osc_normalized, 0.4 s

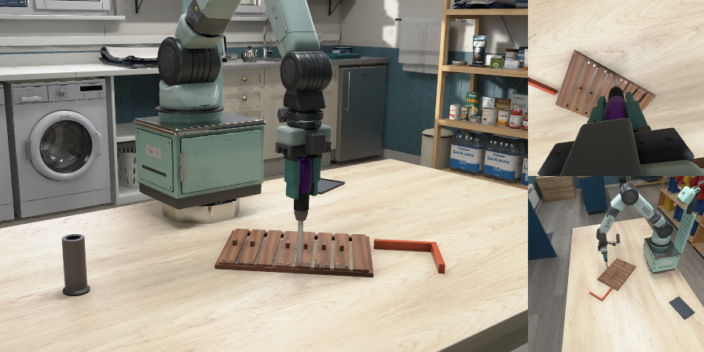R 450 -57 927, -1 -1 -100, -7 -100 1, 35. Camera 1345 -839 1243, -77 59 -24, 61 79 1

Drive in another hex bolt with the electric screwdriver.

[-0.003, -0.006, -0.043, 0.000, 0.000, 0.000, 1.00]
